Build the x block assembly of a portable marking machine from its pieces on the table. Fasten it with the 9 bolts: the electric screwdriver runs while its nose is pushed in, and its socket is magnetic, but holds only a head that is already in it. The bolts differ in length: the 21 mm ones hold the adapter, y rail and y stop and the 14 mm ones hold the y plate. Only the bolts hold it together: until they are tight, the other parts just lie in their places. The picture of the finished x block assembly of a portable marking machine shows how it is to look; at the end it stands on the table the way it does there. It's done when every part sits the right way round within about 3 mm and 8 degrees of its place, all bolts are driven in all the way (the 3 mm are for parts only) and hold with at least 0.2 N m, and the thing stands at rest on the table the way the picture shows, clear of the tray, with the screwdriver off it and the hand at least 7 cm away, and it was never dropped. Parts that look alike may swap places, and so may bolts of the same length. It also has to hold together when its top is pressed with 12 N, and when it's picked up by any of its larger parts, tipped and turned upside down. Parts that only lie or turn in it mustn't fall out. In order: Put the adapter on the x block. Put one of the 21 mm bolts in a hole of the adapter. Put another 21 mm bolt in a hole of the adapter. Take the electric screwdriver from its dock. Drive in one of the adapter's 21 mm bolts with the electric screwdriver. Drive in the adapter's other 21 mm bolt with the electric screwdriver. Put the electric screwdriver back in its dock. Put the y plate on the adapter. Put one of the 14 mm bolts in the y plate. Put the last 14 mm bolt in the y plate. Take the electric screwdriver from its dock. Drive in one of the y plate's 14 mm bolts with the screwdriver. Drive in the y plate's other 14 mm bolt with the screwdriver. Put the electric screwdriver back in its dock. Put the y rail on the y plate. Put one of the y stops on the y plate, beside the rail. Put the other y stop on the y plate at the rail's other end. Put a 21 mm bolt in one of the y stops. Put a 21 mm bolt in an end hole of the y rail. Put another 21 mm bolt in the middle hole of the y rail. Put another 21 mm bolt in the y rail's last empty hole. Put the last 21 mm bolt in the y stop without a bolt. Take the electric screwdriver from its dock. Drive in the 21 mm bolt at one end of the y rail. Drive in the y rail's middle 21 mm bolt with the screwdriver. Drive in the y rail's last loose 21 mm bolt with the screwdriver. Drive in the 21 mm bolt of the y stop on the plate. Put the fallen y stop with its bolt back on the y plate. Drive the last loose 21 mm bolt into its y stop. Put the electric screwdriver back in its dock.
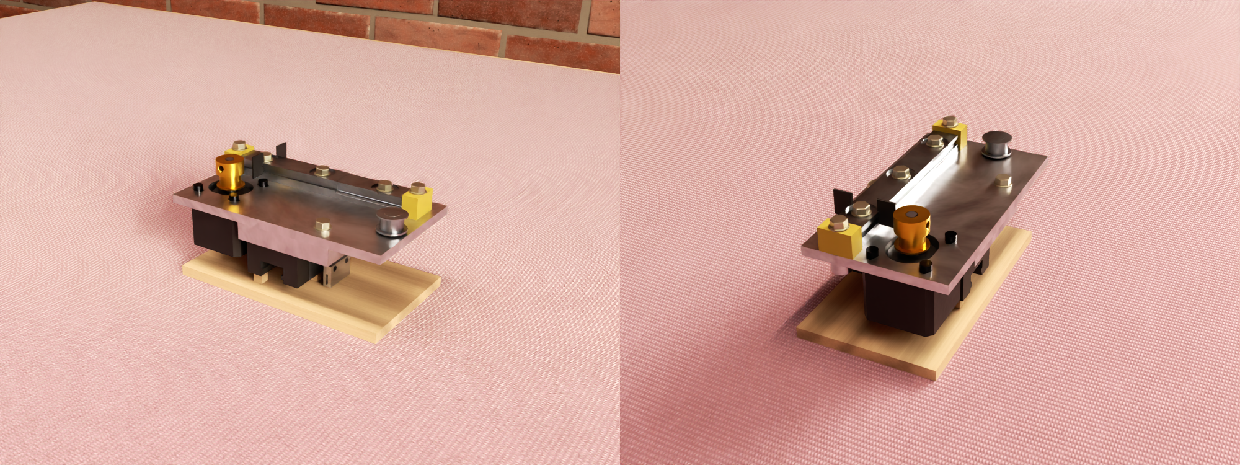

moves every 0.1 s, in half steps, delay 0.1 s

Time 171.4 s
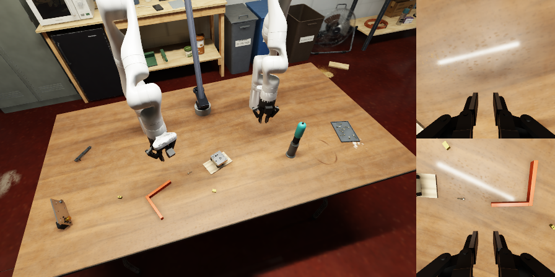C550 R445690384500600501419501442023e424564443 L563711453499600500600501503023e565561490

R521534504498560500500 L589502519502476500500
R521536504498558500500 L586502515502476500500
R522536508500558500500 L590500514500476498500
R522536508500560500500 L596500513500476498500
R524538508500562500500 L598502513502476498500
